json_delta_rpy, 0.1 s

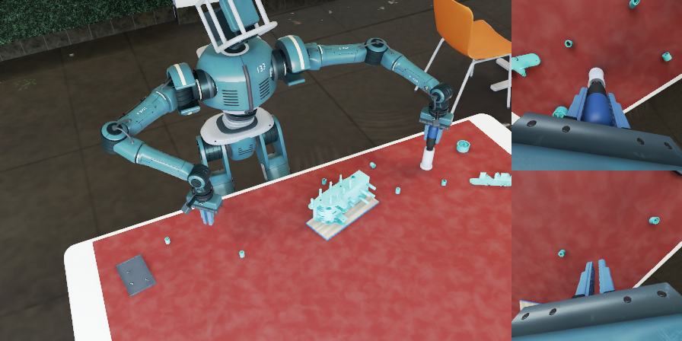R 410 -270 143, 0 0 -100, -69 -73 0, 10. L 369 654 147, 0 -1 -100, -80 -60 1, 35. Base. Camera 1618 -460 1454, -71 22 -67, 36 93 -7

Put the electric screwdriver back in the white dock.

{"left": {"position": {"x": 0.3, "y": -0.4, "z": -1.7}, "grip": 0.00}}
